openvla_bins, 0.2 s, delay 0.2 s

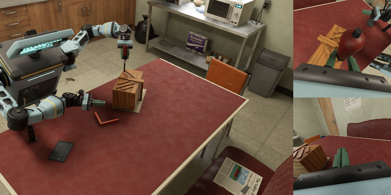R -265 36 1551, 98 11 17, 8 59 -80, 2. L -159 -296 1851, -1 99 -16, -99 -2 -11, 33. Base. Camera 1174, 8 -80 -59

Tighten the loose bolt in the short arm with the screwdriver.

128 128 128 128 128 128 0 128 129 129 128 128 128 52 128 128 128
